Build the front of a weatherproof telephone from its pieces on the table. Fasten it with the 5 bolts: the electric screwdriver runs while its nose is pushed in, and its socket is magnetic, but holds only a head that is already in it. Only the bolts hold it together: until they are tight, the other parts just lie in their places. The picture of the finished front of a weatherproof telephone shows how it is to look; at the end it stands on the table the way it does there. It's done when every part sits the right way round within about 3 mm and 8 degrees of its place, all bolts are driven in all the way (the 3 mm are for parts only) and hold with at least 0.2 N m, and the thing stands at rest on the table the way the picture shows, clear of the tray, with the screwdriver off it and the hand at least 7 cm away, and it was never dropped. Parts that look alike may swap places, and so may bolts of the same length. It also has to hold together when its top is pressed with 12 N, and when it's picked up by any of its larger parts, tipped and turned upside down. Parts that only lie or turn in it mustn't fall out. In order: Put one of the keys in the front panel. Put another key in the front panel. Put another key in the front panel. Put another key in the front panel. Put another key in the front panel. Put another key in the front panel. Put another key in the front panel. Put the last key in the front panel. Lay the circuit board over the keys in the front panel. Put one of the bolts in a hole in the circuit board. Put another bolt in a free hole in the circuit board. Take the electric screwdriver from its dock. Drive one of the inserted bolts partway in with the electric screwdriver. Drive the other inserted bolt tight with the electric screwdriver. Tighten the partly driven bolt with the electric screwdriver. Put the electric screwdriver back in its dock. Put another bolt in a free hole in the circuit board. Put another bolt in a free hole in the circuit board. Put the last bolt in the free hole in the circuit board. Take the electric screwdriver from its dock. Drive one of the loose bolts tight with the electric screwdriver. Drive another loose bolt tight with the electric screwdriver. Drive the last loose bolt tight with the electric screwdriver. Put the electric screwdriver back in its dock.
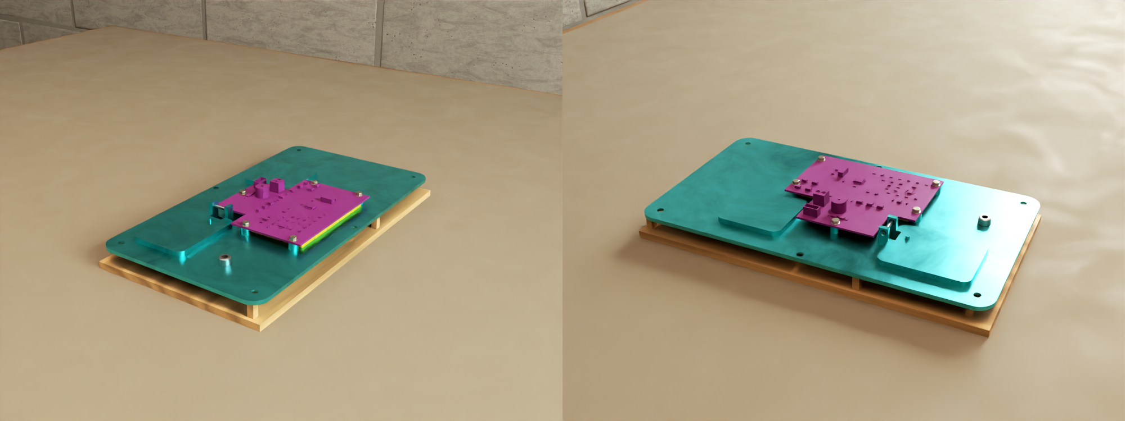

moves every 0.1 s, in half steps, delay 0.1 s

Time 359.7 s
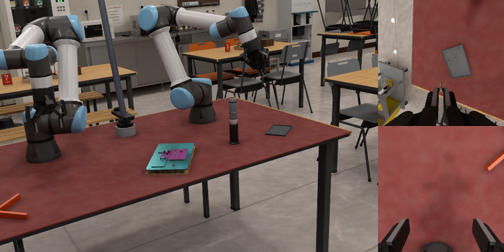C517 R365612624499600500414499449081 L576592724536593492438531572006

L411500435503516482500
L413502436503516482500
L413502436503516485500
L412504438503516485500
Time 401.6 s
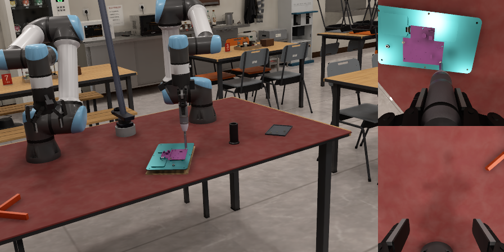C517 R365612624499600500414499449081 L488617675500600499499501600036

L498500496
L498502496
L498504499
L500506500
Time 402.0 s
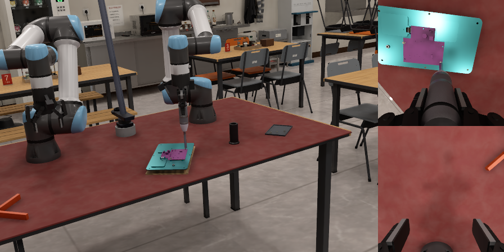C517 R365612624499600500414499449081 L488617674500600500499500600036

L502508501
L502510501
L500510500
L500510500
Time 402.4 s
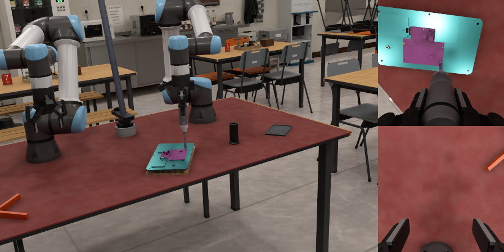C517 R365612624499600500414499449081 L488618674500600499499501600036

hold
L502510501
hold
hold
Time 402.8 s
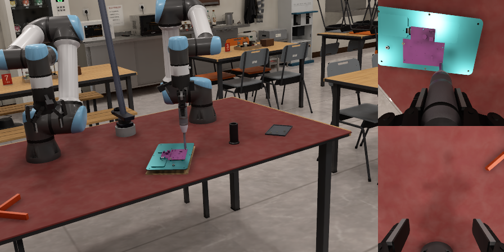C517 R365612624499600500414499449081 L488618674500600499499501600036

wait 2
L502506501
L502504501
L500500500
L500498500
hold
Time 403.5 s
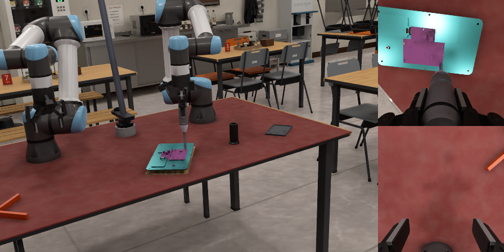C517 R365612624499600500414499449081 L488618674500600499499501600036

hold
hold
hold
hold
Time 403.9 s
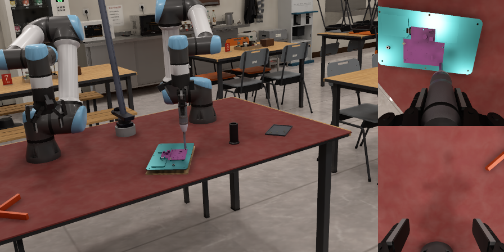C517 R365612624499600500414499449081 L487618674500600499499501600036

hold
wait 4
L500500500
L500498500
hold
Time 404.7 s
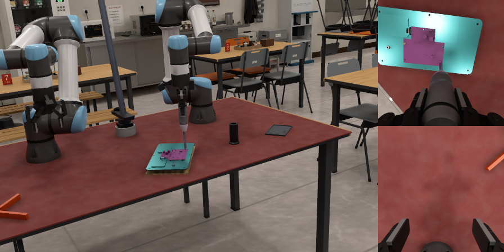C517 R365612624499600500414499449081 L487617674500600500499500600036

hold
L503498500
L506498499
L506500502
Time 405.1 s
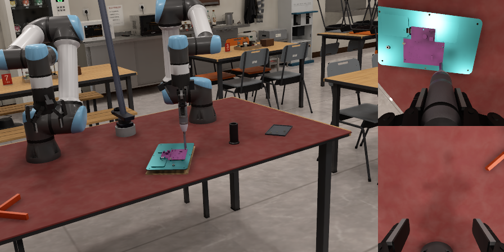C517 R365612624499600500414499449081 L488617674500600500499500600036

L502500507
hold
L498502499
L498502496
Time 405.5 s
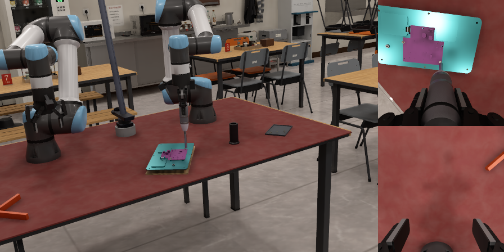C517 R365612624499600500414499449081 L488617675500600499499501600036

L498502496
L497504498
L498506499
L500508500
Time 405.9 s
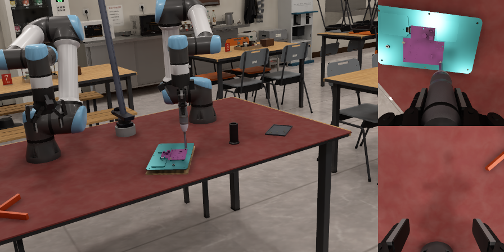C517 R365612624499600500414499449081 L488617674501600500499500600036

L500510500
L500510500
L500510500
hold
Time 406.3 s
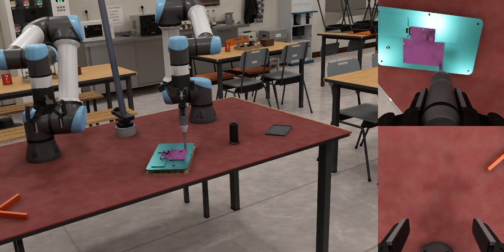C517 R365612624499600500414499449081 L488618674500600499499501600036

L502510501
hold
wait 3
L500508500
L500504500
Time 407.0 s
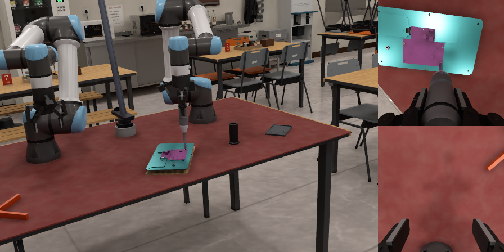C517 R365612624499600500414499449081 L488618674500600499499501600036

L502500501
L502498501
hold
hold
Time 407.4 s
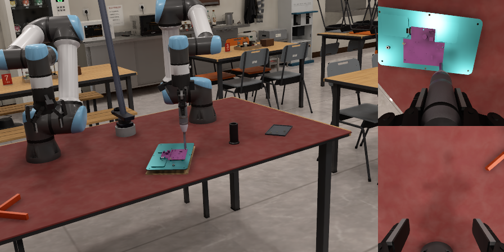C517 R365612624499600500414499449081 L488618674500600499499501600036

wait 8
L500500500
L498496499
hold
L500496500
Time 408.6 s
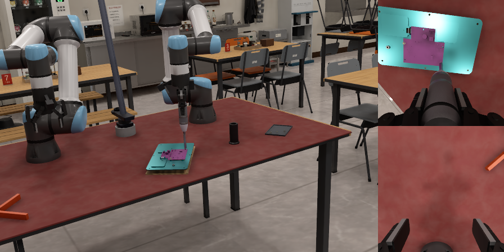C517 R365612624499600500414499449081 L487617674501600500499500600036

L503496500
L506498499
L506498502
L502498507
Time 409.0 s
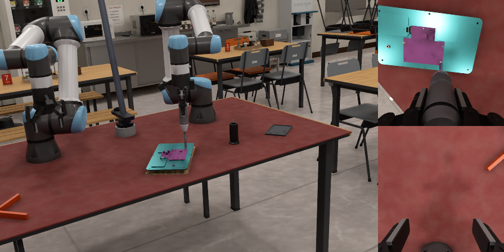C517 R365612624499600500414499449081 L488617674500600500499500600036

hold
L498500499
L496500495
L498502496
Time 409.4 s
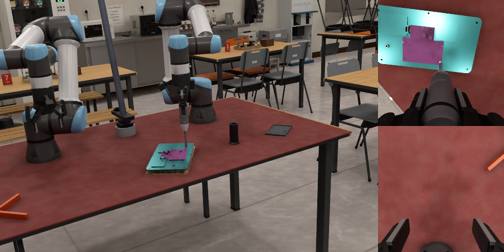C517 R365612624499600500414499449081 L488617674501600500499500600036

L498504499
L500506500
L500508500
L500510500
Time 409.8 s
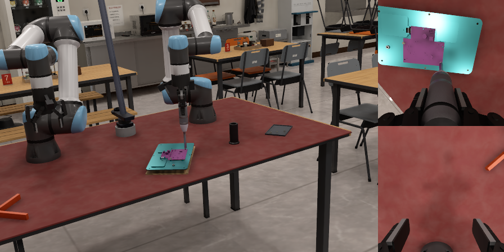C517 R365612624499600500414499449081 L488618674500600500499500600036

L500510500
L502510501
L502510501
hold
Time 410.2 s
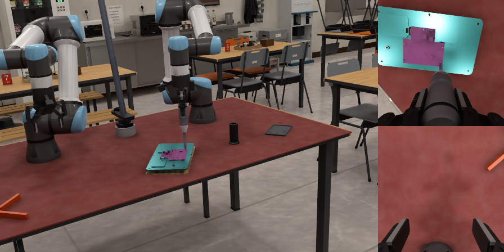C517 R365612624499600500414499449081 L488618674500600499499501600036

hold
hold
hold
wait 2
L502504501
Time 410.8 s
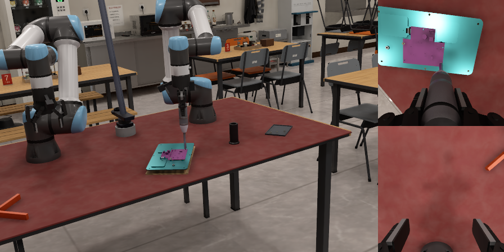C517 R365612624499600500414499449081 L488618674500600499499501600036

L502500501
L500498500
hold
hold
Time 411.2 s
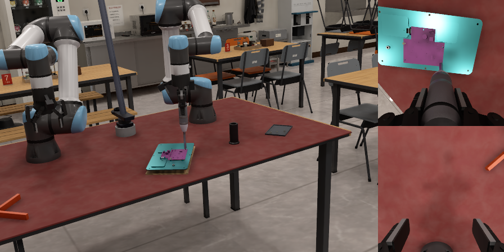C517 R365612624499600500414499449081 L488617674500600499499501600036

hold
L502502501
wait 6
L500500500
L498498499
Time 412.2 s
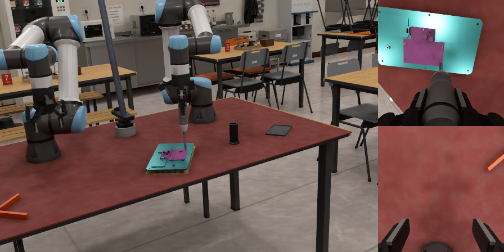C517 R365612624499600500414499449081 L488617674500600499499501600036

L500498500
hold
L504498501
L506498499
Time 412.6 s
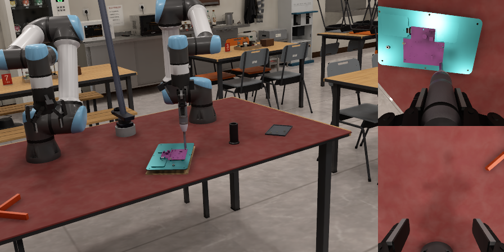C517 R365612624499600500414499449081 L488617674500600500499500600036

L505498504
L501500508
L499500504
L497500498
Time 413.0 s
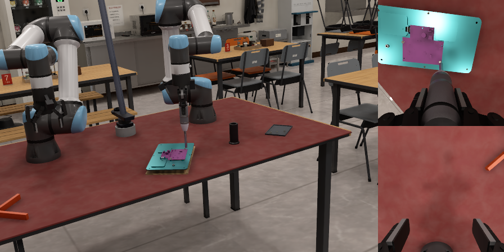C517 R365612624499600500414499449081 L488617675500600499499501600036

L498502493
L498502496
L498504499
L498508499
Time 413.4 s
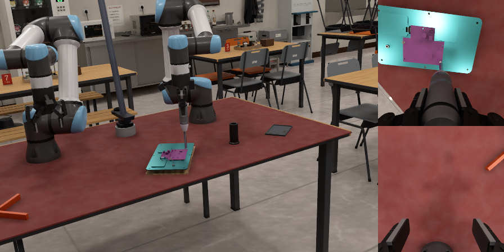C517 R365612624499600500414499449081 L488617674501600500499500600036

L500508500
L502510501
L502510501
hold
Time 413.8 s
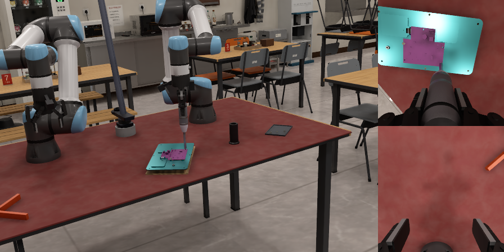C517 R365612624499600500414499449081 L488618674500600499499501600036

L502508501
L502510501
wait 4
L500506500
L500504500
L502500501
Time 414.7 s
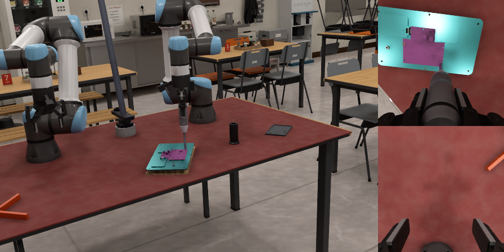C517 R365612624499600500414499449081 L488618674500600499499501600036

L502498501
hold
hold
hold
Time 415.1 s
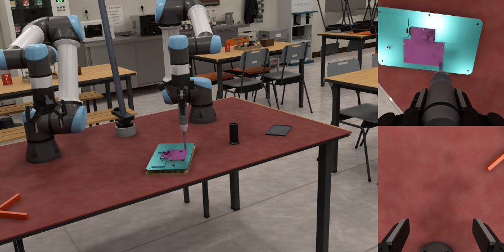C517 R365612624499600500414499449081 L488618674500600499499501600036

hold
hold
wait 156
L502500501
L503496500
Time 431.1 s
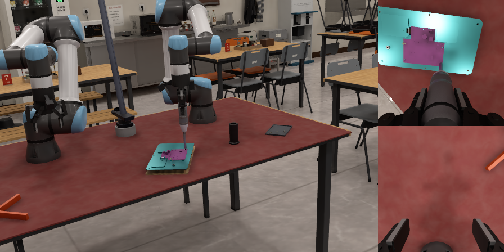C517 R365612624499600500414499449081 L488618674500600499499501600036

L503494500
L500490500
L496486499
L494480498
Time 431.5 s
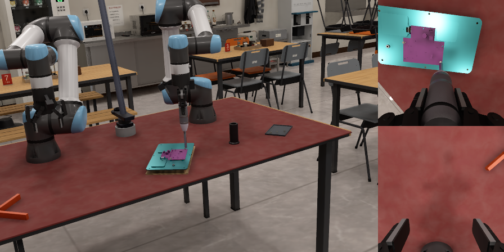C517 R365612624499600500414499449081 L488617674501600500499500600036

L494480498
L494482498
hold
L500494500
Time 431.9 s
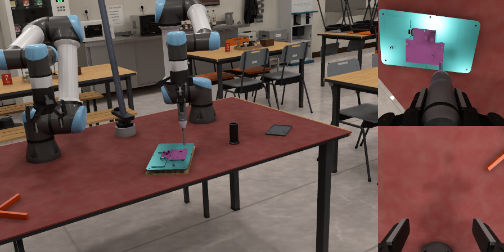C517 R365612624499600500414499449081 L486613674501600500499500600036

hold
hold
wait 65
L500500500
L500504500
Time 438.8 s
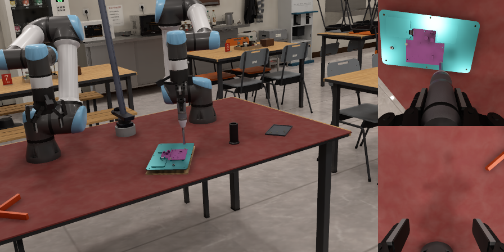C517 R365612624499600500414499449081 L486613674501600500499501600036

L501508498
L501510498
L502510501
L502510501
